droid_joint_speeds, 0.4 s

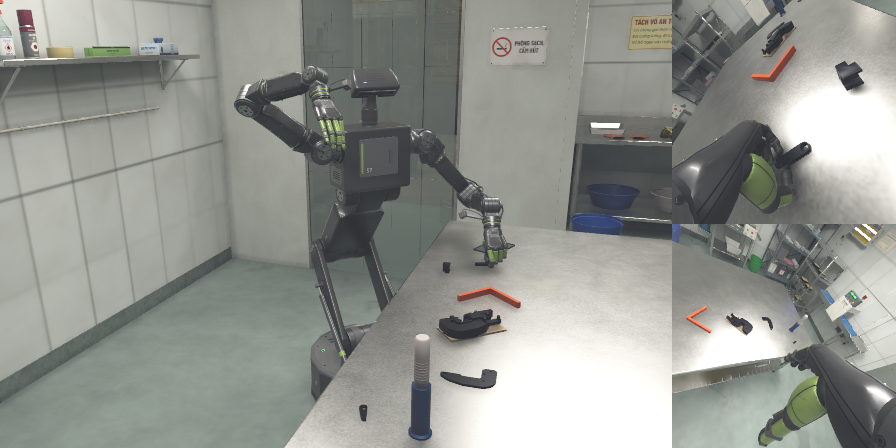R joints 4 126 30 111 -64 73 -144, 386 -304 472, 0 0 -100, 100 0 0, 96, tips 15 -12 123, 21 106 124, 4 106 125, -13 107 122, -28 104 102. L joints 9 42 -18 107 44 -62 -1, 454 258 -5, 0 -1 -100, -90 43 -1, 13, tips 18 -27 106, 17 -67 107, 7 -43 74, -9 -40 66, -21 -39 60. Torso joints 393. Base. Camera 1967 -965 749, -88 37 -30, 39 92 -2

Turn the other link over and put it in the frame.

[0.00, 0.00, 0.00, 0.00, 0.00, 0.00, 0.00, 0.00, 0.000, 0.000, 0.000, 0.000, 0.000, 0.000, 0.000, 0.000, 0.000, 0.000, 0.000, 0.000, 0.000, 0.000, 0.000, 0.00, 0.00, 0.00, 0.00, 0.00, 0.00, 0.00, 0.93, 0.001, -0.011, 0.000, 0.003, 0.012, 0.001, 0.000, 0.000, 0.000, 0.000, 0.000, 0.000, 0.000, 0.000, 0.000, 0.000, 0.000, 0.000, 0.000]
